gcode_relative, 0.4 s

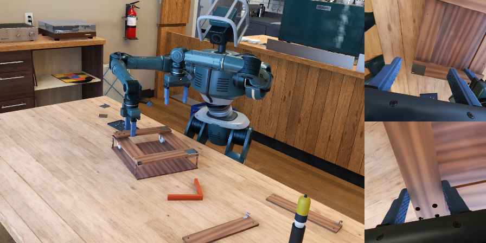R 468 -230 88, 0 0 -100, 56 83 0, 55. L 379 -55 250, 0 0 -100, 83 -56 0, 80. Base. Camera 1882 700 803, -84 -40 -36, -46 89 8

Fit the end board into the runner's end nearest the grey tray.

T1 G91 G1 X0.0 Y0.0 Z0.0 A0.0 B0.0 C0.0 S45.8
